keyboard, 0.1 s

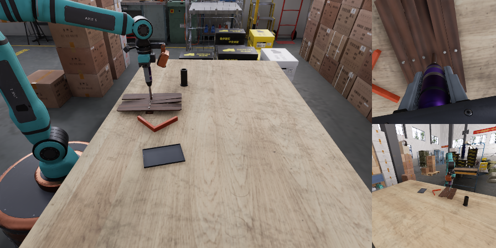R -187 429 993, 1 100 1, -1 -1 100, 33. Base. Camera 572, -1 58 82, 100 1 0

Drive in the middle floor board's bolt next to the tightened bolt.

> x33
